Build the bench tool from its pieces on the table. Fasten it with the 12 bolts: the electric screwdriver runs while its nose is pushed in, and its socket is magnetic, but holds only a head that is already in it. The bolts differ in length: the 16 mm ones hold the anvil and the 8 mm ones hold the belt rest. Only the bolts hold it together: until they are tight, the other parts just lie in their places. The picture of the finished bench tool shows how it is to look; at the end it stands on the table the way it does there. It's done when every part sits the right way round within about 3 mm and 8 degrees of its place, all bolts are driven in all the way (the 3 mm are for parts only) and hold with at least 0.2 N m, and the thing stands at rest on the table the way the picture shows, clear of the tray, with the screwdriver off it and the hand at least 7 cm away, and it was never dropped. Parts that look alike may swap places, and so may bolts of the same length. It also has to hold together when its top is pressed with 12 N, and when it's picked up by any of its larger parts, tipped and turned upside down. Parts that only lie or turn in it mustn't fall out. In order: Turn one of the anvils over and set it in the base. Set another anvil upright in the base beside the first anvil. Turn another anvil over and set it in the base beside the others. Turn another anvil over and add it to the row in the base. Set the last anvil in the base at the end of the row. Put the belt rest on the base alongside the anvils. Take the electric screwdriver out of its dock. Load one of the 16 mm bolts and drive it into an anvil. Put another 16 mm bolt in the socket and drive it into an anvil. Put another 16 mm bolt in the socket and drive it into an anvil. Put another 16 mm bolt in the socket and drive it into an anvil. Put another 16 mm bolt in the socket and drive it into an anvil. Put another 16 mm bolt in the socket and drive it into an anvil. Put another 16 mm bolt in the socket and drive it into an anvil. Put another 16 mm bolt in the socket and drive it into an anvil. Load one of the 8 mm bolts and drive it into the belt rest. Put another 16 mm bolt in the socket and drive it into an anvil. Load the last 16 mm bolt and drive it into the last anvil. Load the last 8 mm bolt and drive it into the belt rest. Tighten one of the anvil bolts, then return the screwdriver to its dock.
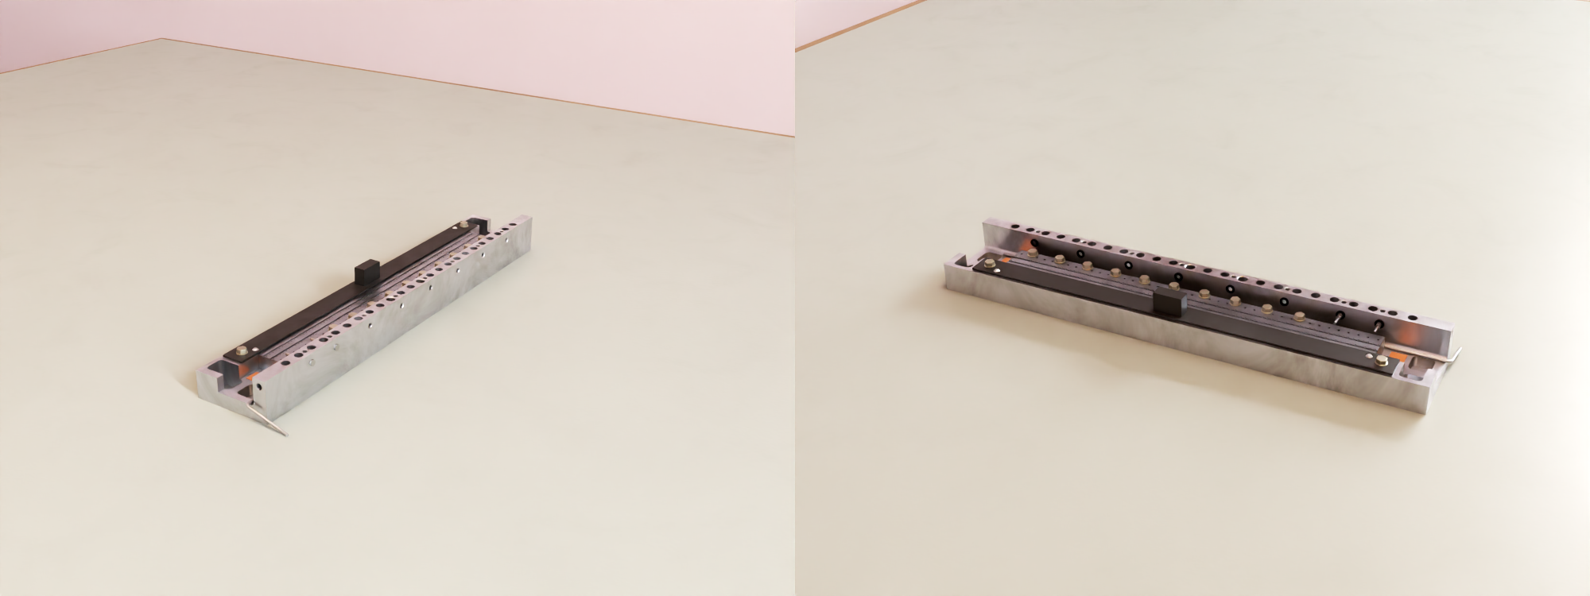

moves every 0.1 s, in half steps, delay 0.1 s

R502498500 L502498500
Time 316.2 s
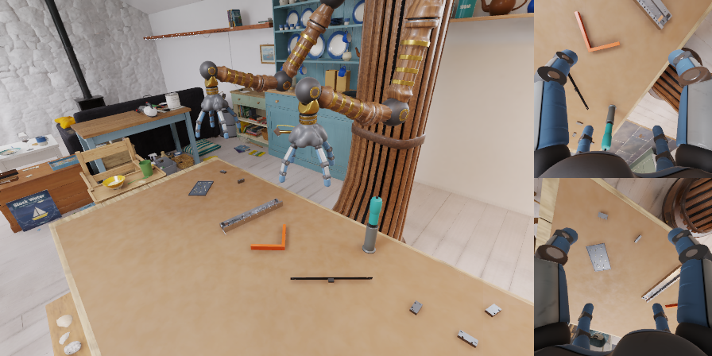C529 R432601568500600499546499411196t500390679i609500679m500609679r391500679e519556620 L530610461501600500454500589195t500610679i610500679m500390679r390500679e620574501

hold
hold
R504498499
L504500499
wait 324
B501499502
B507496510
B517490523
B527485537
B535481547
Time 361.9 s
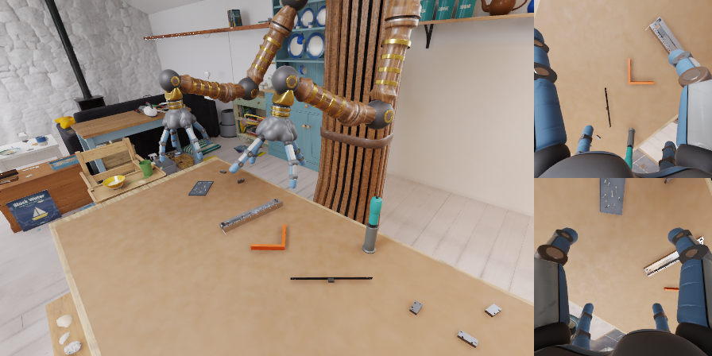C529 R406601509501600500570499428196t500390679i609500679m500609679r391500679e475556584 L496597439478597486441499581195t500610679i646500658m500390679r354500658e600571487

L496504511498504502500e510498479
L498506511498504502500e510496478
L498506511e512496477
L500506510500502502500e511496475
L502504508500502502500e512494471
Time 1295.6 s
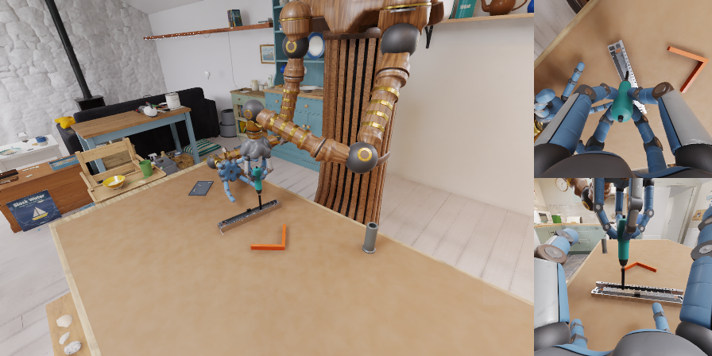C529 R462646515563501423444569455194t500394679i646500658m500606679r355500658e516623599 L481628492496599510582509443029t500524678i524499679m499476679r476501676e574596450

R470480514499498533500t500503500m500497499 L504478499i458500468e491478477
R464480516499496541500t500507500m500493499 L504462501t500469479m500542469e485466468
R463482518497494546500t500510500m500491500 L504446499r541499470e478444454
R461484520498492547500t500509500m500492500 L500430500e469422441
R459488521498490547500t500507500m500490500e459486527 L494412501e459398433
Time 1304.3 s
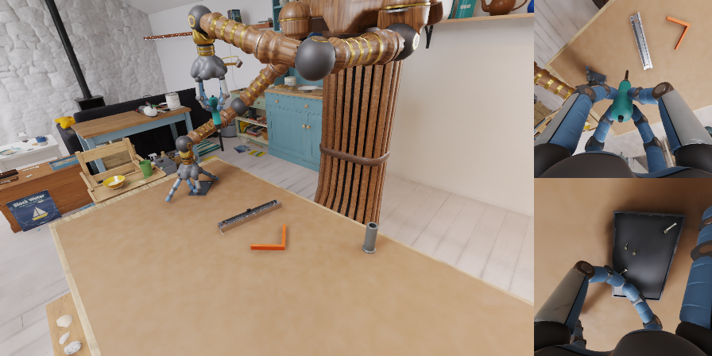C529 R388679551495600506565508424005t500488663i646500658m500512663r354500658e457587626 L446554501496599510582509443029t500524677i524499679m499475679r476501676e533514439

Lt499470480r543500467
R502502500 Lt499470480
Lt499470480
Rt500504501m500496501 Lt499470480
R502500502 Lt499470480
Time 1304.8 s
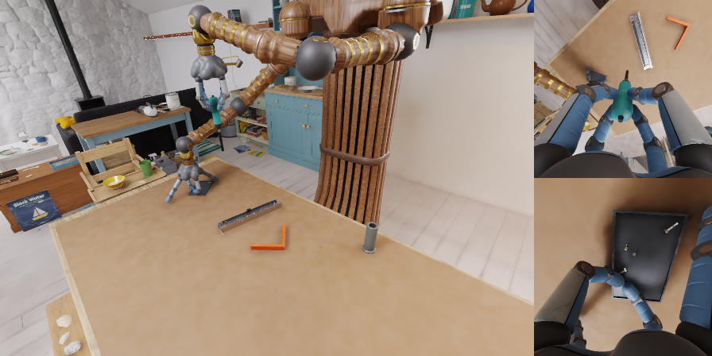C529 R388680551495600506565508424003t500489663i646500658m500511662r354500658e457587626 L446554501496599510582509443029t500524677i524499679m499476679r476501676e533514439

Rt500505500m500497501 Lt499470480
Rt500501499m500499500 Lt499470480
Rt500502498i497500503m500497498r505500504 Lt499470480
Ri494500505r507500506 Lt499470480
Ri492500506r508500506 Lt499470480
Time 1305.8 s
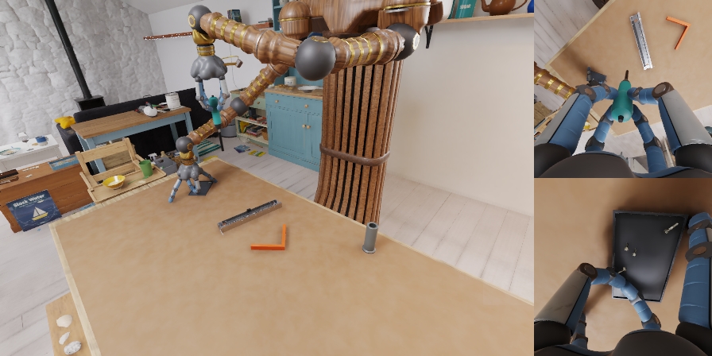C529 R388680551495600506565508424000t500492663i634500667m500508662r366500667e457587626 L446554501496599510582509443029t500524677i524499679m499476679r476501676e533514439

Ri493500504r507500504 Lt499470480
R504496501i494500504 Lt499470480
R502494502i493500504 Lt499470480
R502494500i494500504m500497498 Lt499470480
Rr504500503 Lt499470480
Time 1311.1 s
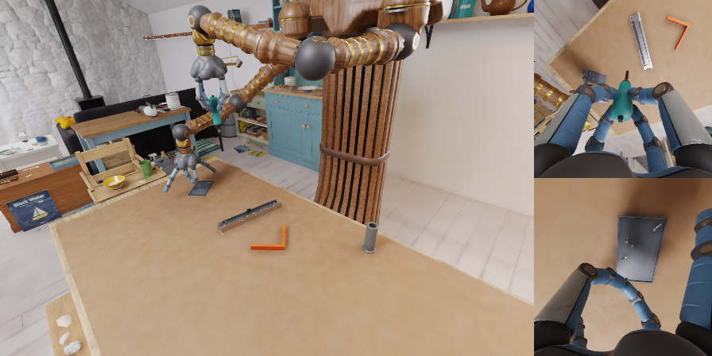C529 R388663550495600505564507424000t500493662i640500662m500507662r359500662e455583630 L446554501496599510582509443029t500524677i524499679m499475679r476501676e533514439

R535464480471534471500 Lt499470480
R542474477466542464500 Lt499470480
R544476474465544460500 Lt499470480
R544476474468542456500 Lt499470480
R545480472470540453500e521528483 Lt499470480
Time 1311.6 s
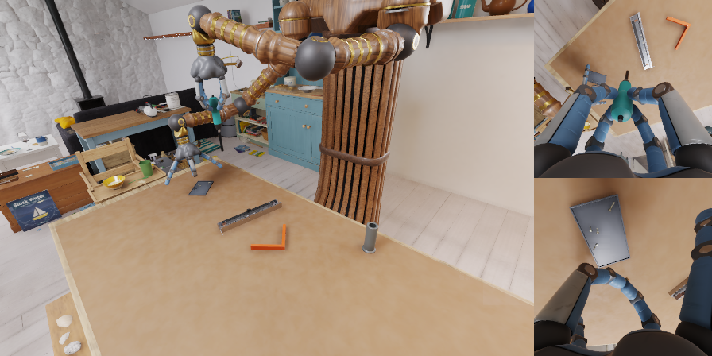C529 R397653544518596478534472410000t500493662i640500662m500507662r359500662e461589632 L446554501496599510582509443029t500524677i524499679m499475679r476501676e533514439

R545480472473540449500 Lt499470480
R544480474474538446500 Lt499470480
R545480472478534443500 Lt499470480
R547480472480530443500 Lt499470480
R547480470481526441500e515520472 Lt499470480
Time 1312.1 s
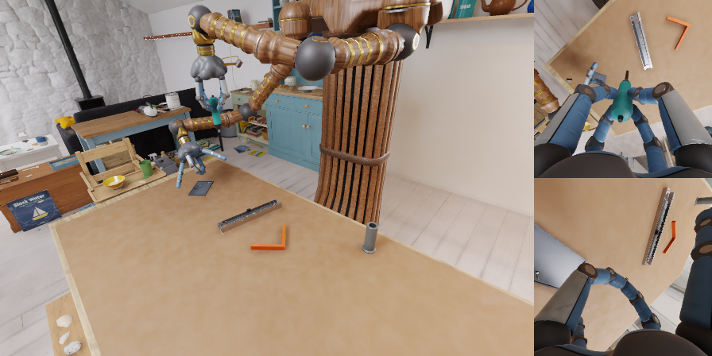C529 R409646536545571445480448417000t500493662i640500662m500507662r359500662e468597627 L446554501496599510582509443029t500524677i524499679m499475679r476501676e533514439

R547480470483524438500 Lt499470480
R545480470484520436500 Lt499470480
R545482470484516434500 Lt499470480
R544482468486512433500e509514463 Lt499470480
R547482470488508433500 Lt499470481
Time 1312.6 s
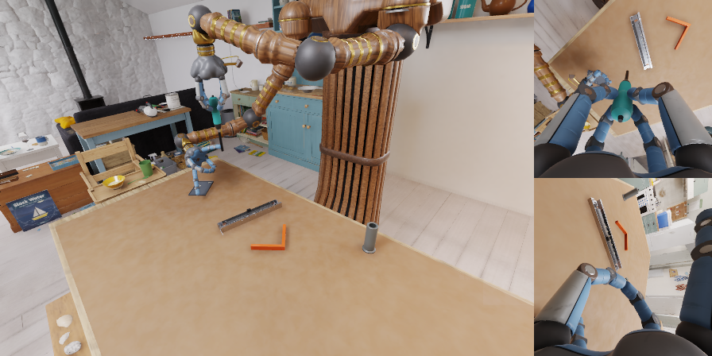C529 R421640527561529426436463433000t500493662i640500662m500507662r359500662e475604620 L446554501496599510582509443029t500524677i524499679m499475679r476501676e533514439

R552480466488504435500 Lt499470481
R557478459487500437500 Lt499470480
R559480449490498453500 Lt499470480
R559484440495500477500e531520475 Lt499470480
R553484442496500493500 Lt499470480
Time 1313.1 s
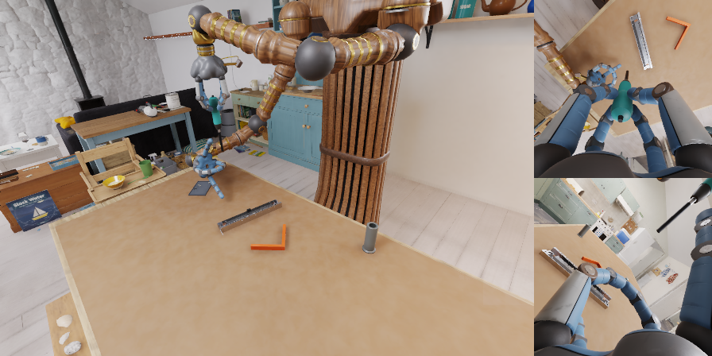C529 R435633516562486423422498437000t500493662i640500662m500507662r359500662e483611610 L446554501496599510582509443029t500524677i524499679m499475679r476501676e533514439

R545488452 Lt499470480
R535492464 Lt499470480
R527494474 Lt499470480
R517496484 Lt499470480
Lt499470480
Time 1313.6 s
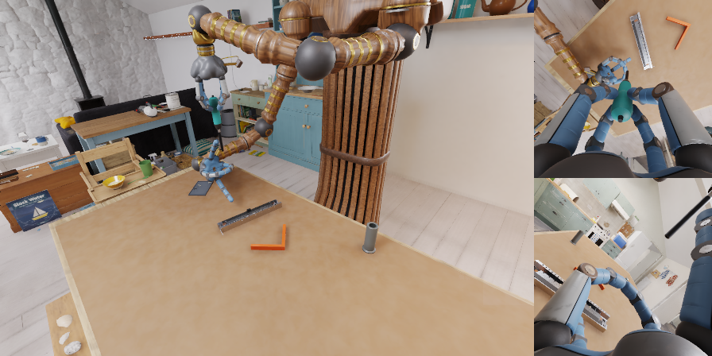C529 R445630504562483423422500437000t500493662i640500662m500507662r359500662e490615607 L446554501496599510582509443029t500524677i524499679m499475679r476501676e533514440

Lt499470480
Lt499470480
Lt499470480r543500465
Lt499470480
R504496499 Lt499470480
Lt499470480
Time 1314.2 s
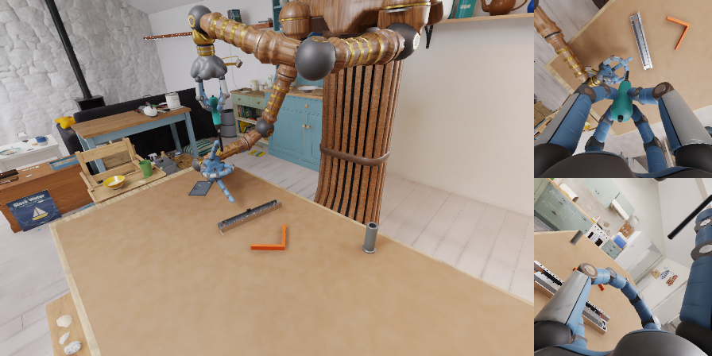C529 R446630504562483423422500437000t500493662i640500662m500507662r359500662e491615606 L446554501496599510582509443029t500524677i524499679m499475679r476501676e533514440

Lt499470480
Lt499470480
Lt499470480
Lt499470480
Lt499470480
Lt499470480
Lt499470480
Lt499470480
Lt499470480
Lt499470480
L504500499t499470480
L504514499500506500500t499470480
L502528500500514500500t499470480e498512502
L500544500500522500500t499470480
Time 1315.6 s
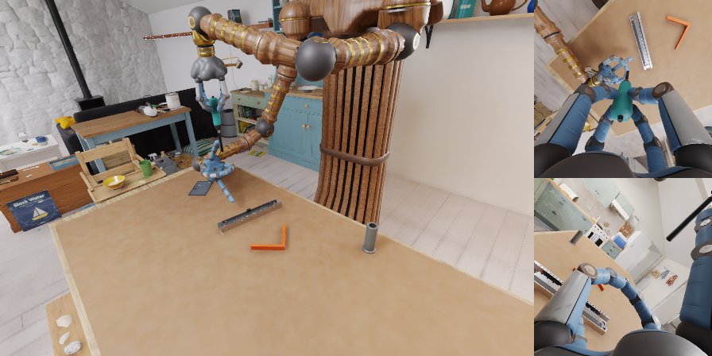C529 R446630503562483423422500437000t500493662i640500662m500507662r359500662e491615606 L446556501497599510581509442029t500524677i524499679m499476679r476501676e533515440

L500552498500526500500t499470480
L500552500500526500500t499470480
L500542500500522500500t499470480
L502534502500518500500t499470480e499514504
R504498501 L504524499500514502500t499470480
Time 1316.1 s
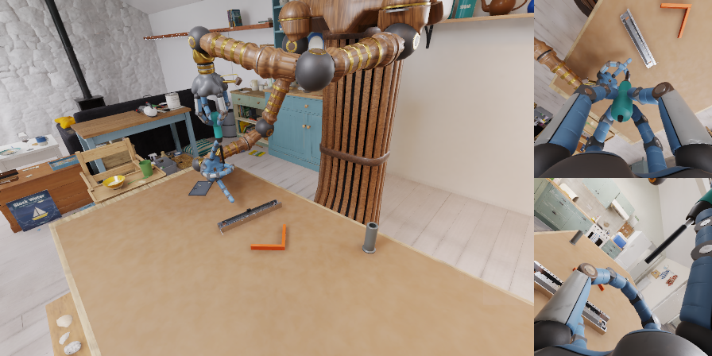C529 R446630503562483423422500437000t500493662i640500662m500507662r359500662e491615606 L445569500500599511566508425029t500524677i524499679m499476679r476501676e533522440

L504514499500510502500t499470481
L504508499500506500500t499470481
Lt499470480
Lt499470480
Lt499470480
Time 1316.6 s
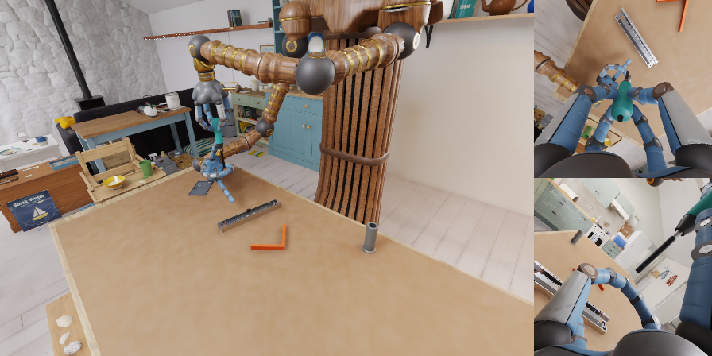C529 R446630503562483423422500437000t500493662i640500662m500507662r359500662e491615606 L445574500500599511559509420029t500524677i524499679m499476679r476501676e533524440

Lt499470481
Lt499470481
Lt499470480
Lt499470480
Lt499470480
Lt499470481
Lt499470481
Lt499470480
Lt499470480
Lt499470480r543499466
Lt499470481
Lt499470481
Lt499470481
Lt499470481
Lt499470481
Lt499470481r543500466
Lt499470481
Lt499470481i459498471
Lt499470481
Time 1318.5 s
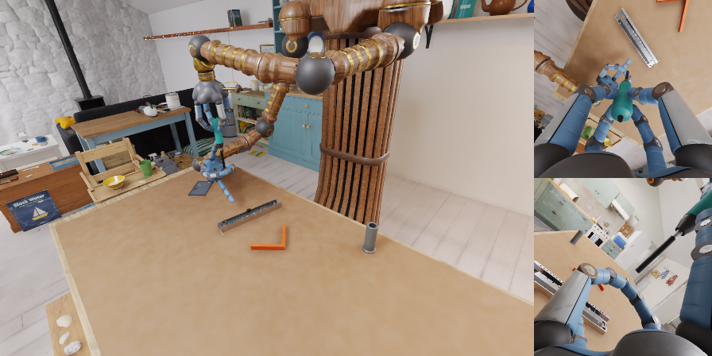C529 R446630504562483423422500437000t500493662i640500662m500507662r359500662e491615606 L445574500500599511560509420029t500524677i524499679m499475679r476501676e533524440

Lt499470481
Lt499470481
Lt499470481i459499471
Lt499470481
Lt499470481
Lt499470481
Lt499470481
Lt499470481
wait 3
R503494497
R503490493502500500500
R504488489
R503486487502500500500
R504488489
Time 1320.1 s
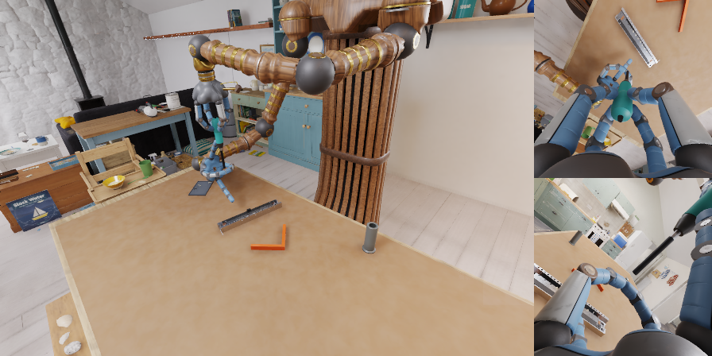C529 R446628502562483423422501437000t500493662i640500662m500507662r359500662e491615606 L445574500500599511560509420029t500524677i524499679m499475679r476501676e533524440

R503490493
R503488497
R504488499
R504490499
R504492499
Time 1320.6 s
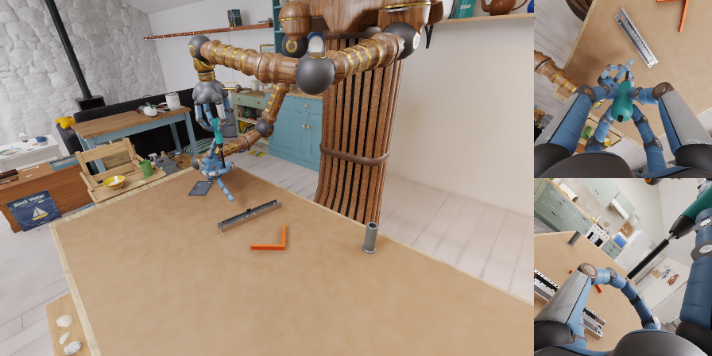C529 R446626500562483423422501437000t500493662i640500662m500507662r359500662e491615606 L445574500500599511560509420029t500524677i524499679m499475679r476501676e533524440

R502492502
R502492502
R502490500
R502490500
hold
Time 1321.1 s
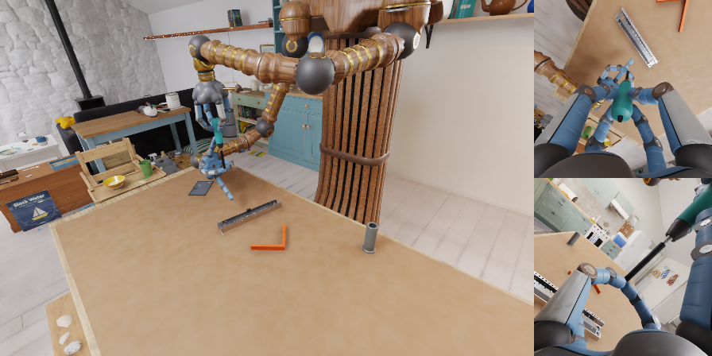C529 R446624500562483423422501437000t500492662i640500662m500508663r359500662e491615606 L445574500500599511560508420029t500524677i524499679m499475679r476501676e533524440

R504496501
R504496501
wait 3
R504498501
R504502501 Lr543499466
R504506499
R504508499
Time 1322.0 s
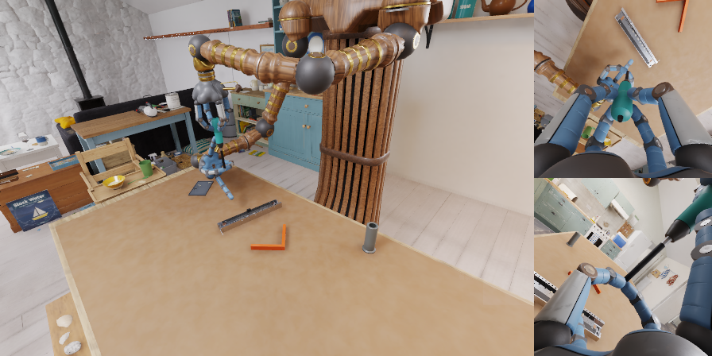C529 R446624500562483423422501437000t500492663i640500662m500508663r359500662e491615606 L445574500500599511560508420029t500524677i524499679m499475679r476501676e533524440

R504506501m500499499
Lt499470481m498542470
Rt500501500 Lt499470481
Lt499470481
Lt499470481
Lt499470481
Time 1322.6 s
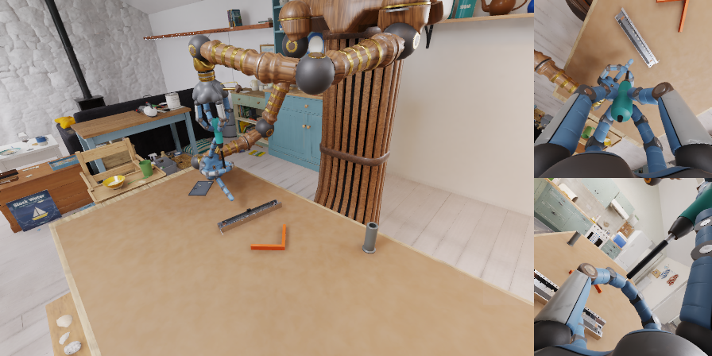C529 R446626500562483423422501437000t500492663i640500662m500508663r359500662e491615605 L445574500500599511560508420029t500524677i524499679m499475679r476501676e533524440

Lt499470481
Lt499470481
Lt499470481r543500466
Lt499470481
Lt499470481
Lt499470481
Lt499470481
Lt499470481
Lt499470481
Lt499470481
Lt499470481
Lt499470481
Lt499470481
Rt500501499 Lt499470481
Lt499470481
Lt499470481
Lt499470481
R502500500m500499500 Lt499470481
Rt500499500m500501500 Lt499470481
Lt499470481
Rt500498500m500502500 Lt499470481
Rt500497500m500503500 Lt499470481
Lt499470481
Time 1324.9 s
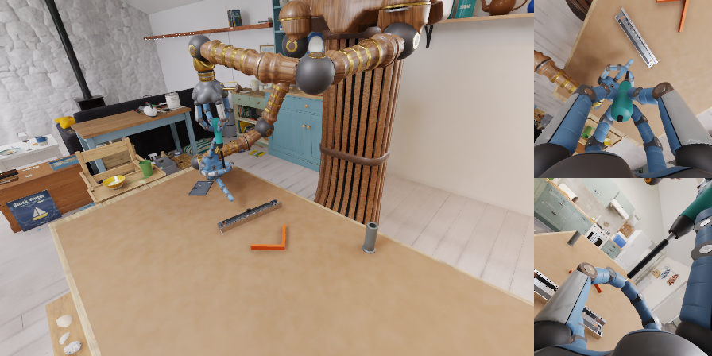C529 R446626500562483423422501437000t500492663i640500662m500509663r359500662e491615605 L445574500500599511560508420029t500524677i524499679m499475679r476501676e533524440

Rt500498500i502500498r498500498 Lt499470481
Ri504500497r497500497
R501498504i504500497r496500497
R498500509i503500497r497500497
R495502513r498500498e483496508
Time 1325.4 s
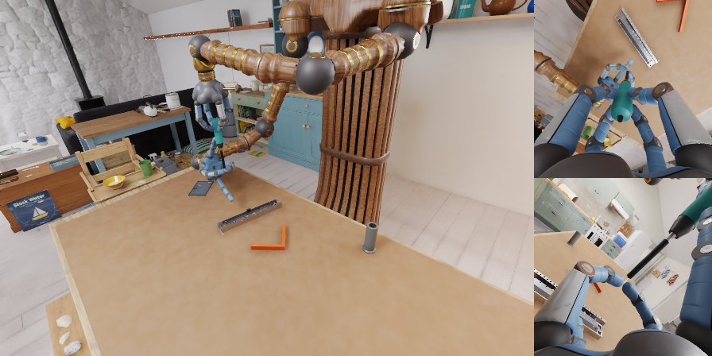C529 R446626500562483423422501437004t500488663i644500659m500511663r356500659e491615605 L445574500500599511560509420029t500524677i524499679m499475679r476501676e533524440

R493504514
R486504521
R480504531
R486510542509498492500i501500500 L512504499500498500500t499470480
R506516550523496481500 L524514497500494500500t499470480
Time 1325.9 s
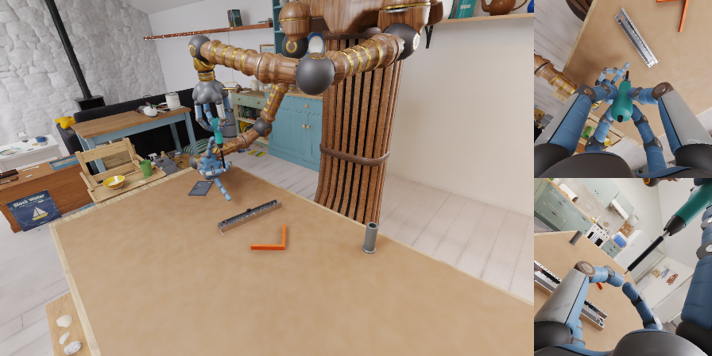C529 R441628506562483423422501437004t500488663i645500658m500511663r355500658e488614608 L445574500500599511560509420029t500524677i524499679m499475679r476501676e533524440

R535524548535494472500 L540526496500490502500t499470481
R562528540544492466500e561522518 L554536493498486502500t499470481e532530469
R570528532545494464500 L564546493500482500500t499470481
R566524531542494467500 L568554494500482498500t499470480
R557520527537494470500 L570558493500482498500t499470480r543499466e546544468
